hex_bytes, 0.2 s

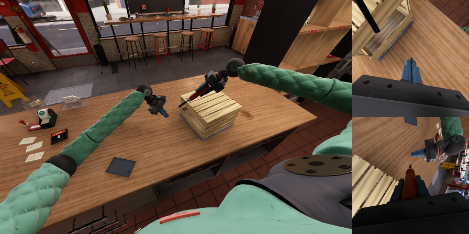R 136 424 596, -71 70 3, -70 -71 5, 30. L -63 582 568, 53 85 -5, -49 26 -84, 2. Base. Head -21 46. Camera 1523, 0 72 69, 100 0 0

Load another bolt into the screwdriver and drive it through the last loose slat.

800800800800800800CE18846B881B82C86D481FFF800800800800800
